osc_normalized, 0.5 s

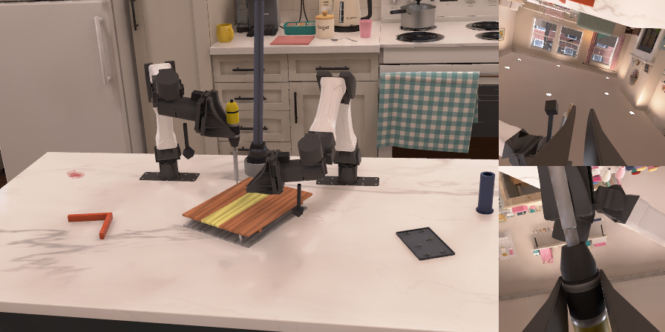R 475 31 1070, 1 98 -18, -100 1 0, 32. L 483 73 918, 4 -100 -8, 100 5 -6, 12. Camera 2036 417 1634, -90 -20 -38, -19 98 -6

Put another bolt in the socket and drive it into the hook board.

[-0.013, 0.002, 0.061, 0.004, -0.009, 0.001, 0.27, 0.158, 0.193, -0.057, 0.074, 0.379, 0.303, 0.64]
